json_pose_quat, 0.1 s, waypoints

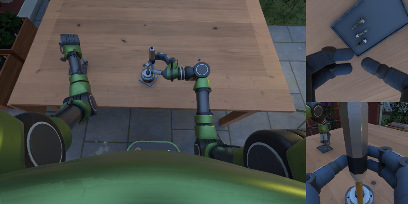R 543 17 223, 62 78 -12, 79 -62 4, 22, tips 0 -19 143, 12 20 146, -12 19 145. L 643 470 47, 1 -1 -100, 61 79 0, 10, tips 0 14 129, 12 -13 131, -12 -13 131. Base. Camera 90 3 825, 36 1 -93, 3 -100 0
{"right": {"position": [0.543, 0.017, 0.223], "rotation": [0.275, -0.668, -0.340, -0.602], "gripper": 0.022, "thumb": [0.000, -0.019, 0.143], "index": [0.012, 0.020, 0.146], "middle": [-0.012, 0.019, 0.145]}, "left": {"position": [0.643, 0.470, 0.047], "rotation": [0.004, 0.322, 0.947, -0.002], "gripper": 0.010, "thumb": [0.000, 0.014, 0.129], "index": [0.012, -0.013, 0.131], "middle": [-0.012, -0.013, 0.131]}, "base": [0.000, 0.000, 0.000]}

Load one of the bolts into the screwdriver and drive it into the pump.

{"right": {"position": [0.543, 0.017, 0.217], "rotation": [0.274, -0.671, -0.341, -0.599], "gripper": 0.008, "thumb": [0.000, 0.003, 0.134], "index": [0.012, 0.000, 0.138], "middle": [-0.012, 0.000, 0.138]}, "left": {"rotation": [0.005, 0.322, 0.947, -0.002], "thumb": [0.000, 0.015, 0.129]}}
